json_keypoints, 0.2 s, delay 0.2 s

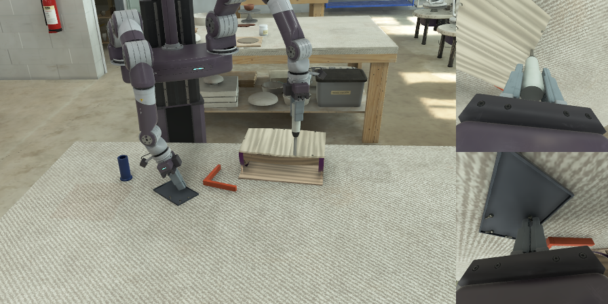R 397 -64 20, 11 38 -92, -96 28 0, 6. L 472 348 270, 0 0 -100, 100 -7 0, 34. Base. Camera 1728 -164 841, -87 18 -46, 23 97 -4
{"right": {"points": [383.4, -108.9, 129.9, 409.2, -67.3, 19.5, 384.4, -60.0, 19.5]}, "left": {"points": [471.9, 348.0, 389.7, 498.8, 345.7, 269.6, 444.8, 349.4, 269.7]}, "base": [0.0, 0.0, 0.000]}

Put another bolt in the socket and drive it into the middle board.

{"right": {"points": [383.9, -108.0, 127.9, 410.5, -66.6, 17.6, 383.7, -58.6, 17.6]}, "left": {"points": [473.1, 349.9, 419.4, 494.8, 348.2, 299.3, 450.8, 350.3, 299.4]}}
